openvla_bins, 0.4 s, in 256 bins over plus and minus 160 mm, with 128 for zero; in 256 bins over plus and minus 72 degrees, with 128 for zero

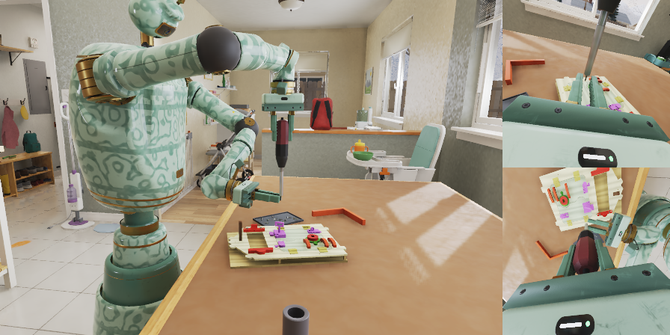R 88 -88 942, 1 98 20, -99 3 -11, 34. L 76 91 984, 94 15 -29, -32 19 -93, 14. Base. Camera 410, 0 -98 -20

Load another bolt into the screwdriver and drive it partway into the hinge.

128 128 128 128 128 128 57 128 128 128 128 128 128 37 128 128 128
